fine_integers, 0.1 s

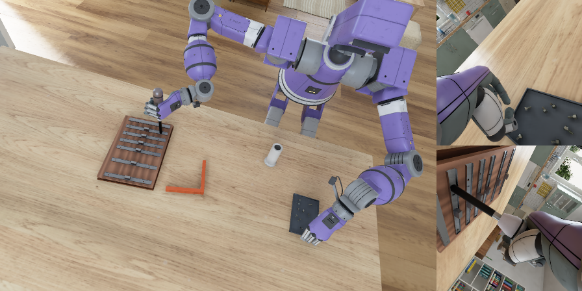R 394 -601 148, -2 -99 -15, 100 -1 -9, 0, tips 35 62 103, 20 36 70, 5 35 70, -9 32 65. L 621 64 22, 4 -3 -100, -82 57 -5, 1, tips 18 -35 106, 18 -59 108, 6 -44 74, -10 -40 66. Base. Camera 1021 -255 902, -59 -5 -81, -26 96 13
39429,-60069,14801,12886,13763,-12092,0,3481,6249,10331,1958,3619,7025,543,3548,6951,-922,3182,6463,62080,6413,2239,-14376,27662,-652,101,1774,-3510,10625,1831,-5870,10796,627,-4352,7382,-1028,-3994,6578,0,0,0

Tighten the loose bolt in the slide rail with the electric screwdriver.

39408,-60069,14592,12833,13754,-12185,0,3477,6552,10131,2077,4596,5797,561,4324,5826,-965,4117,5291,62093,6388,2230,-14376,27664,-649,102,1776,-3518,10624,1831,-5831,10763,612,-4373,7398,-1031,-4027,6557,-14,-6,0
